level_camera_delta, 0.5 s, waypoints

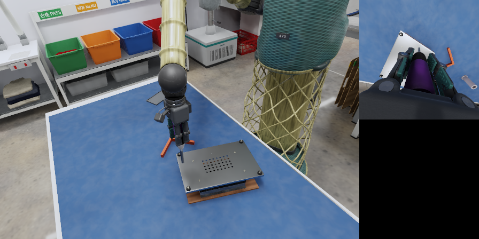R -52 555 615, -1 100 1, -46 -1 89, 35. Base. Camera 831, -6 61 79, 100 9 0

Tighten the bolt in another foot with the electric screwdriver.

R515493433500424499490 B500500500
